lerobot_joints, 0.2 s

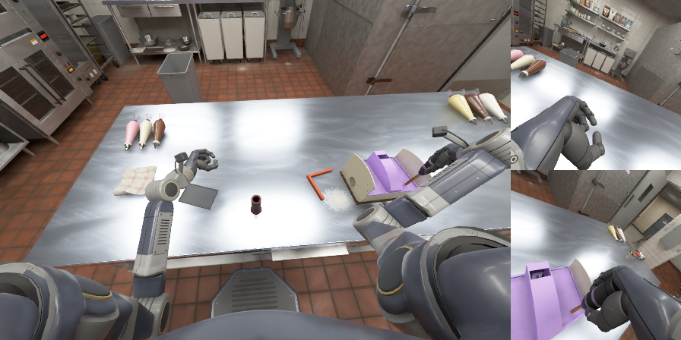R joints 44 45 17 84 -3 -87 -11, 418 -637 208, 7 -1 -100, 65 -76 5, 27, tips 16 27 124, 24 69 125, 6 69 125, -10 43 56, -22 42 51. L joints 65 10 -66 104 35 -46 44, 544 112 167, 36 -79 -49, -91 -42 0, 4, tips 17 -33 107, 18 -60 108, 6 -43 74, -10 -41 66, -22 -39 59. Torso joints 583. Base. Camera 107 -7 675, 59 -4 -80, -7 -100 0
{"right_j1.pos": 44.3, "right_j2.pos": 44.8, "right_j3.pos": 17.0, "right_j4.pos": 83.5, "right_j5.pos": -2.8, "right_j6.pos": -87.4, "right_j7.pos": -11.3, "right_grip.pos": 28, "right_thumb_x.pos": 15.9, "right_thumb_y.pos": 26.5, "right_thumb_z.pos": 123.9, "right_index_x.pos": 24.2, "right_index_y.pos": 68.8, "right_index_z.pos": 125.3, "right_middle_x.pos": 6.4, "right_middle_y.pos": 68.6, "right_middle_z.pos": 124.9, "right_ring_x.pos": -10.3, "right_ring_y.pos": 43.3, "right_ring_z.pos": 56.0, "right_little_x.pos": -21.8, "right_little_y.pos": 41.9, "right_little_z.pos": 50.6, "left_j1.pos": 64.8, "left_j2.pos": 9.5, "left_j3.pos": -65.9, "left_j4.pos": 104.3, "left_j5.pos": 35.5, "left_j6.pos": -46.0, "left_j7.pos": 43.6, "left_grip.pos": 4, "left_thumb_x.pos": 17.1, "left_thumb_y.pos": -33.4, "left_thumb_z.pos": 106.6, "left_index_x.pos": 18.3, "left_index_y.pos": -60.4, "left_index_z.pos": 107.8, "left_middle_x.pos": 5.8, "left_middle_y.pos": -43.5, "left_middle_z.pos": 73.9, "left_ring_x.pos": -10.1, "left_ring_y.pos": -40.5, "left_ring_z.pos": 66.0, "left_little_x.pos": -21.6, "left_little_y.pos": -39.1, "left_little_z.pos": 59.4, "t1.pos": 582.9, "forward.pos": 0.0, "left.pos": 0.0, "turn_left.pos": 0.0}

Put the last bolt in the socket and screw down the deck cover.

{"right_j1.pos": 44.3, "right_j2.pos": 44.4, "right_j3.pos": 17.2, "right_j4.pos": 83.1, "right_j5.pos": -2.7, "right_j6.pos": -86.3, "right_j7.pos": -10.9, "right_grip.pos": 12, "right_thumb_x.pos": 19.2, "right_thumb_y.pos": 57.5, "right_thumb_z.pos": 112.0, "right_index_x.pos": 21.5, "right_index_y.pos": 51.6, "right_index_z.pos": 120.1, "right_middle_x.pos": 6.1, "right_middle_y.pos": 54.6, "right_middle_z.pos": 119.0, "right_ring_x.pos": -10.4, "right_ring_y.pos": 43.4, "right_ring_z.pos": 55.8, "right_little_x.pos": -21.1, "right_little_y.pos": 41.1, "right_little_z.pos": 51.2, "left_j1.pos": 64.8, "left_j2.pos": 9.4, "left_j3.pos": -65.9, "left_j4.pos": 104.3, "left_j5.pos": 35.5, "left_j6.pos": -46.0, "left_j7.pos": 43.5, "left_grip.pos": 3, "left_thumb_x.pos": 17.1, "left_thumb_y.pos": -33.4, "left_thumb_z.pos": 106.6, "left_index_x.pos": 18.1, "left_index_y.pos": -60.5, "left_index_z.pos": 107.8, "left_middle_x.pos": 5.7, "left_middle_y.pos": -43.6, "left_middle_z.pos": 74.2, "left_ring_x.pos": -10.2, "left_ring_y.pos": -40.3, "left_ring_z.pos": 65.3, "left_little_x.pos": -21.5, "left_little_y.pos": -39.3, "left_little_z.pos": 59.1, "t1.pos": 583.0, "forward.pos": 0.0, "left.pos": -0.2, "turn_left.pos": 0.0}
